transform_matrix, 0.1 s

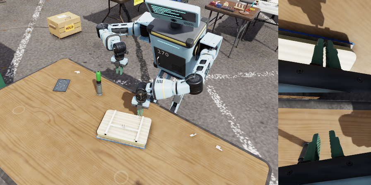R 369 -256 161, 0 0 -100, -25 97 0, 20. L 528 51 56, -1 1 -100, -37 93 1, 7. Base. Camera 1386 560 1094, -65 -40 -65, -57 82 7
right matrix: -0.969 -0.248 -0.002 0.369 -0.248 0.969 0.001 -0.256 0.001 0.001 -1.000 0.161; gripper: 0.020
left matrix: -0.929 -0.371 -0.011 0.528 -0.371 0.929 0.006 0.051 0.008 0.010 -1.000 0.056; gripper: 0.007
base: 0.000 0.000 0.000

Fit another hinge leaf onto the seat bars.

right matrix: -0.980 -0.197 -0.001 0.374 -0.197 0.980 0.001 -0.282 0.001 0.001 -1.000 0.157
left matrix: -0.917 -0.399 -0.008 0.527 -0.399 0.917 0.004 0.054 0.005 0.007 -1.000 0.069; gripper: 0.009
